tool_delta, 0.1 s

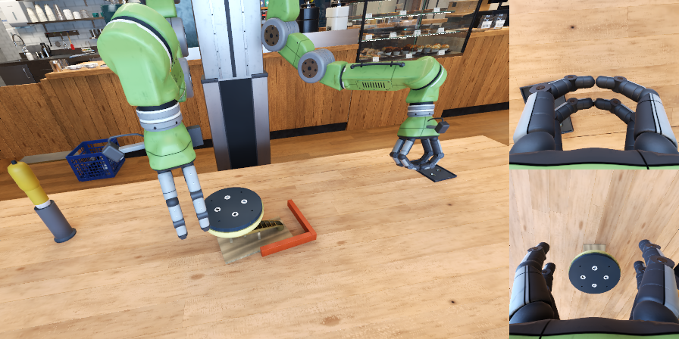R -147 272 340, 0 100 0, -40 0 92, 126, tips 18 -74 146, 18 74 147, -18 74 147, -18 -74 147. L 427 393 572, -2 94 -34, -100 -3 -4, 0, tips 18 9 130, 18 -7 129, -18 -9 130, -18 9 130. Base. Camera 437, -4 53 85, 100 7 0

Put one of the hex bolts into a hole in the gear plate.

R500500500500500500500t500500500i500500500m500500500r500500500 L522545498493510511500t500501500i500500500m500503499r500498499 B500500500
